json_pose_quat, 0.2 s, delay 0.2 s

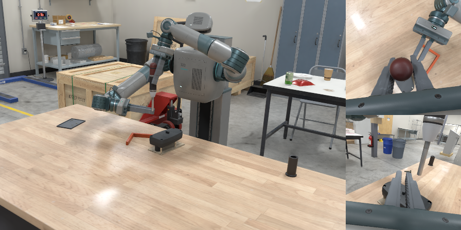R 565 59 183, -57 81 -13, 82 57 0, 9. L 595 80 343, 32 -12 -94, -35 -94 1, 33. Camera 1917 1129 730, -78 -54 -31, -58 81 3
{"right": {"position": [0.565, 0.059, 0.183], "rotation": [0.585, -0.347, -0.667, -0.305], "gripper": 0.009}, "left": {"position": [0.595, 0.080, 0.343], "rotation": [0.033, 0.969, -0.173, 0.173], "gripper": 0.033}}

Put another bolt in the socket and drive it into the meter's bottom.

{"right": {"position": [0.583, -0.001, 0.182], "rotation": [0.550, -0.347, -0.699, -0.297], "gripper": 0.012}, "left": {"position": [0.618, 0.093, 0.264], "rotation": [0.028, 0.969, -0.173, 0.175], "gripper": 0.015}}
